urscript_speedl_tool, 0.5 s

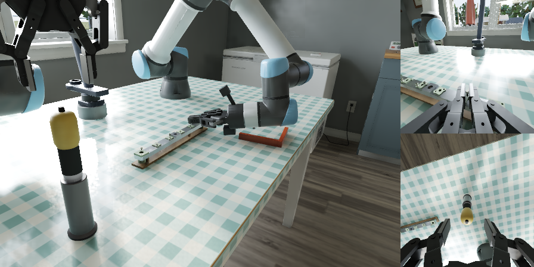R -176 66 345, 0 100 1, -75 0 -67, 63. L -3 287 794, -97 17 19, 19 2 98, 6. Camera 342, 1 39 92, 100 -3 0

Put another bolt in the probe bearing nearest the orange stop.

speedl(in_tool([0.000, 0.000, 0.000, 0.00, 0.00, 0.00]), a=5) # right
rq_move(68) # right
speedl(in_tool([-0.007, 0.002, 0.001, 0.00, 0.00, 0.00]), a=5) # left
rq_move(255) # left
